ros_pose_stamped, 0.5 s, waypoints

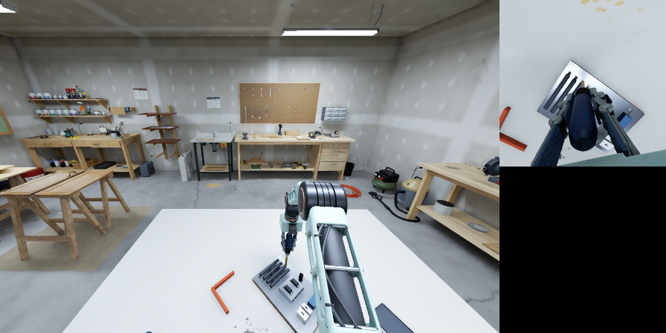R 642 -58 163, 1 0 -100, 0 -100 0, 29. Base. Camera 12 135 851, 93 0 -37, 0 -100 0
pose: {position: {x: 0.6424, y: -0.0583, z: 0.1630}, orientation: {x: 1.000, y: 0.001, z: 0.007, w: 0.001}}
gripper: {position: 0.0292}
base: {forward: 0.0000, left: 0.0000, turn_left: 0.000}

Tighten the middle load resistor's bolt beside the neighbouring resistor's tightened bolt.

pose: {position: {x: 0.6417, y: -0.0573, z: 0.1561}, orientation: {x: 1.000, y: 0.001, z: 0.007, w: 0.002}}
gripper: {position: 0.0152}
base: {forward: 0.0000, left: -0.0001, turn_left: 0.000}
